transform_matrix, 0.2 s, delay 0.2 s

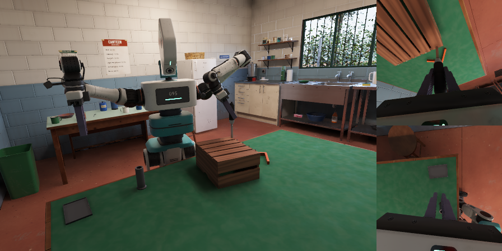R 461 -460 328, 0 0 -100, -100 0 0, 14. L 321 302 272, 13 49 -86, -96 27 0, 31. Base. Camera 1371 -314 555, -92 30 -26, 32 95 -5
right matrix: 0.001 -1.000 0.003 0.461 -1.000 -0.001 0.003 -0.460 -0.003 -0.003 -1.000 0.328; gripper: 0.014
left matrix: -0.232 -0.964 0.130 0.321 -0.832 0.266 0.487 0.302 -0.503 0.005 -0.864 0.272; gripper: 0.031
base: 0.000 0.000 0.000

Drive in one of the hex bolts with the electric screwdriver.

right matrix: 0.001 -1.000 0.002 0.462 -1.000 -0.001 0.002 -0.460 -0.002 -0.002 -1.000 0.327
left matrix: -0.233 -0.964 0.131 0.322 -0.833 0.267 0.485 0.302 -0.502 0.004 -0.865 0.268; gripper: 0.000
